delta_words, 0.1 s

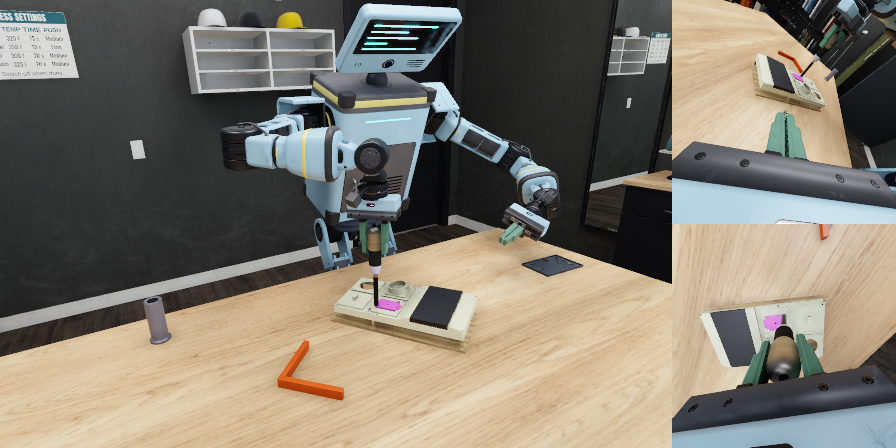R 72 335 842, 1 100 0, -93 1 35, 34. L 444 400 1021, -78 31 -54, -62 -35 70, 2. Base. Camera 1294, -2 31 95, 100 5 0

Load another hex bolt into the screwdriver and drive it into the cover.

R down 4 close 34 L left 12 up 6 near 6 tipnear 6 cw 7 close 1 B500500500
